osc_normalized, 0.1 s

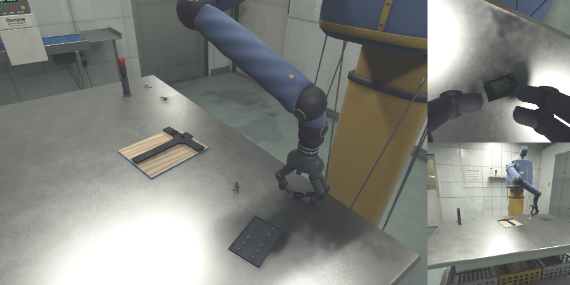R 443 80 19, -1 0 -100, -32 95 0, 38, tips 0 -31 158, 15 29 160, -15 29 160. Base. Camera 1065 495 669, -48 -69 -54, -82 57 0

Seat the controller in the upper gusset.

[0.000, 0.001, -0.015, 0.000, 0.000, 0.000, 0.50, 0.000, 0.000, 0.000, 0.000, 0.000, 0.000, 0.000, 0.000, 0.000, 0.000, 0.000, 0.000]
